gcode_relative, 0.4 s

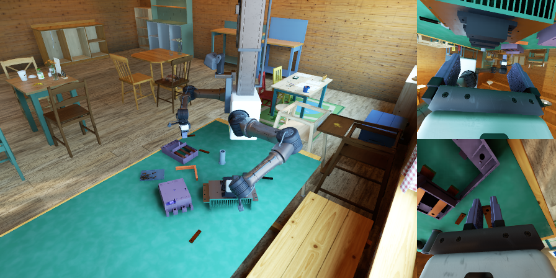R 410 -40 84, 0 -1 -100, 32 -95 1, 18. L 95 600 190, 7 -78 -62, 100 6 4, 94. Base. Camera 203 1525 1024, 2 -85 -53, -100 -2 0

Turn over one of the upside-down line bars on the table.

T1 G91 G1 X-0.2 Y-0.2 Z25.1 A0.0 B0.0 C0.0 S0.2
T2 G91 G1 X-0.2 Y-0.1 Z25.0
